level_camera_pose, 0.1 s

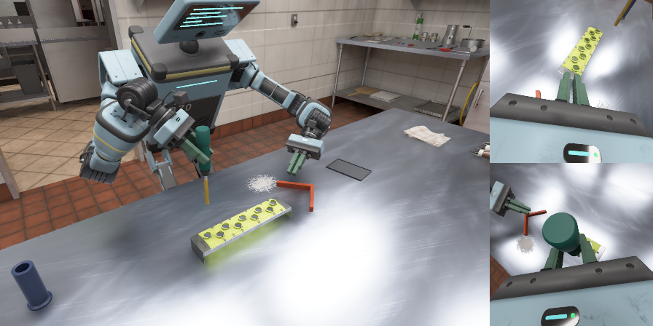R -97 343 640, 72 69 -11, -16 0 -99, 29. L 150 476 787, -47 52 -71, -83 0 55, 7. Base. Camera 601, 0 49 87, 100 0 0
R476586410572569489484500401029 L538619447453552429417500555007 B500500500

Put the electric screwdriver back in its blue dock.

R464584404571569486481500402000 L539612449453552429417500555009
